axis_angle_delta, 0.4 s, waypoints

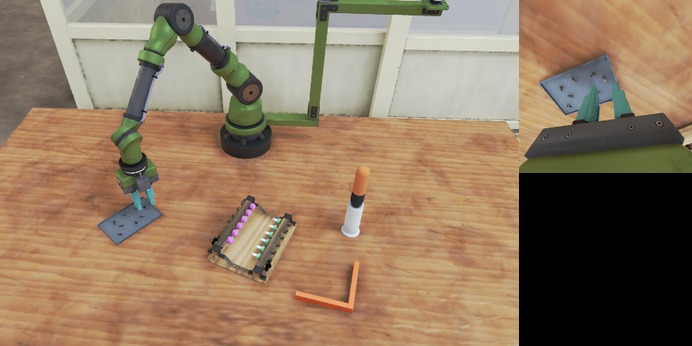R 325 -253 42, 0 0 -100, -62 79 0, 26. Camera 1109 109 884, -74 -4 -68, -6 100 0

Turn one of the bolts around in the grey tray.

position: -0.2 -0.2 -0.7; rotation: -0.04 0.21 0.98 0.2; gripper: 1.2
